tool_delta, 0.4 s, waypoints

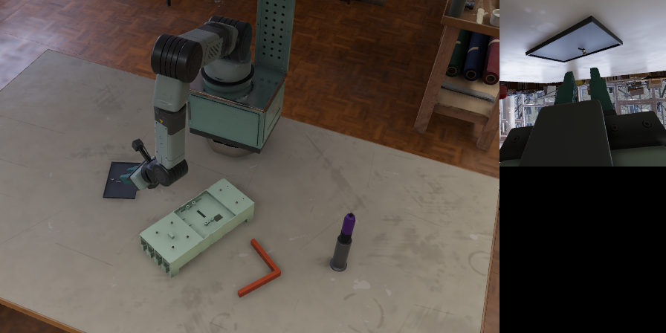R -306 1277 1190, -63 63 46, -54 7 -84, 22. Camera 1347, 3 72 70, 100 -4 0

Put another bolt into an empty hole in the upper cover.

R487503571499480509500
